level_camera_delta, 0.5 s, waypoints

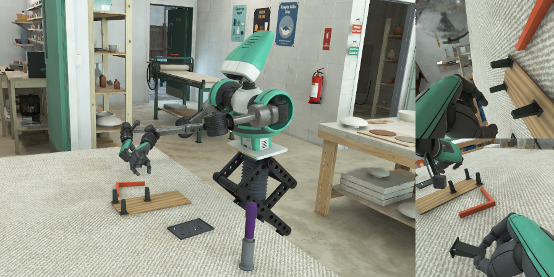R -331 627 1871, 64 71 -30, -42 0 -91, 3, tips 16 33 124, 16 57 125, 7 45 63, -10 43 56, -22 42 51. L -247 563 1545, 42 58 -70, 86 -2 51, 20, tips 15 -23 125, 15 -71 126, 6 -44 74, -10 -40 66, -21 -39 60. Base. Camera 686, 1 25 97, 100 -5 0

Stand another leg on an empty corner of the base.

R540460526509485526497t501512496i501488496m500500500r500500500l500500500 L500500500500500500499t500500500i500500500m500500500r500500500l500500500
